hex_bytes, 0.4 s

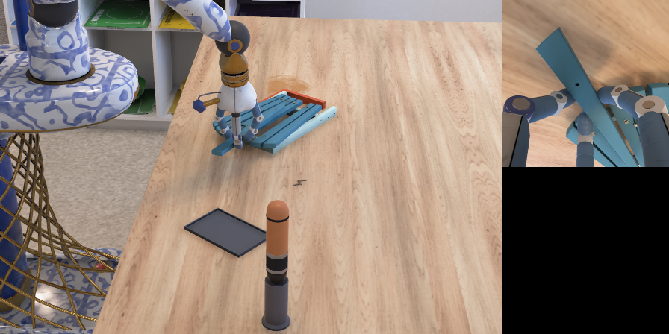R -27 850 1681, 5 99 13, 5 -14 99, 26, tips 0 -20 146, 20 12 147, -17 10 146. Base. Camera 903, 0 48 88, 100 0 0

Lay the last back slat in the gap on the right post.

8067E98787B07737BCEAF800800800800800800800800800800800800
